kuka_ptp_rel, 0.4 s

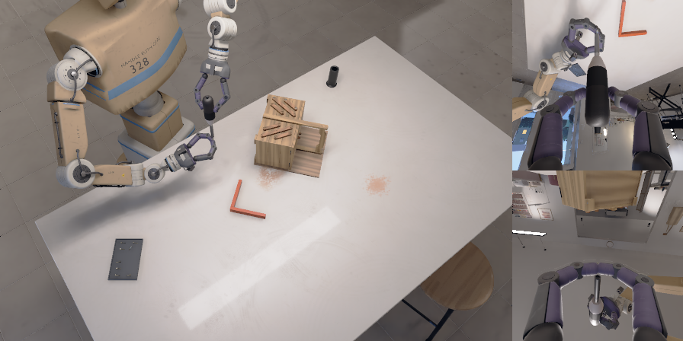R joints 39 46 -94 97 40 25 -36, 414 -93 968, 51 83 22, -85 52 1, 0, tips 0 -6 129, 0 6 130. L joints 118 5 -92 86 -52 19 21, 410 -95 1139, 13 -60 -79, 97 24 -2, 28, tips 0 22 145, 0 -23 146. Torso joints 511. Base. Camera 996 -780 2135, -28 47 -84, 85 52 0

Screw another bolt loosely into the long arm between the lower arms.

R: PTP_REL {A1 0.02, A2 -0.04, A3 0.01, A4 -0.05, A5 -0.02, A6 -0.01, A7 0.03}
L: PTP_REL {A1 -0.30, A2 0.12, A3 -0.22, A4 -0.06, A5 0.17, A6 -0.11, A7 -0.31}
L: GRIP(12.9)
